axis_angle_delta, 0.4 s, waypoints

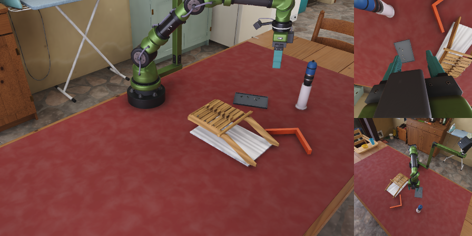R 431 308 237, 6 3 -100, 48 -88 0, 64. Camera 985 -755 771, -59 56 -58, 69 73 1

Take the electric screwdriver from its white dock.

position: 5.6 11.7 -1.4; rotation: 0.49 -0.71 0.51 22.2
